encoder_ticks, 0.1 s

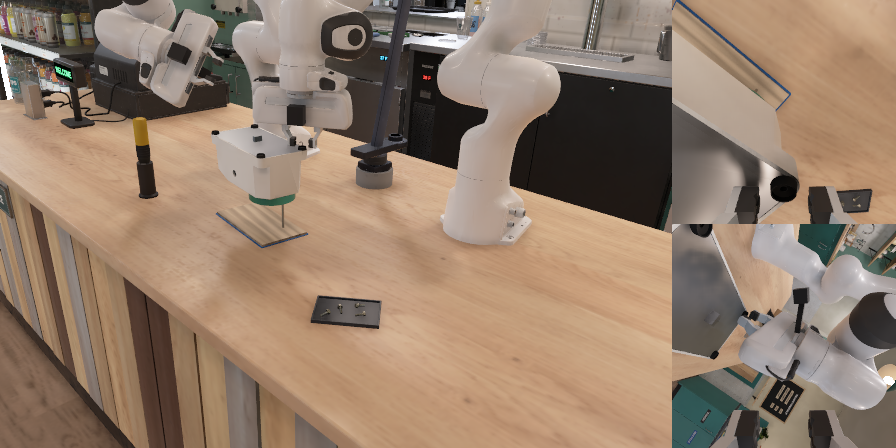R joints 6 -5 3 139 67 91 -76, 419 -109 330, -42 87 -27, -54 0 84, 30. L joints 0 -21 43 155 21 43 57, 359 110 213, 0 0 -100, -54 84 0, 30. Camera 1115 959 547, -65 -64 -42, -71 70 2
2113,1993,2082,3630,2815,3083,1186,30,2043,1809,2533,3813,2291,2538,2692,30

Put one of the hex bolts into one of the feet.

2113,1992,2082,3630,2815,3082,1186,30,2047,1781,2503,3812,2291,2570,2657,14
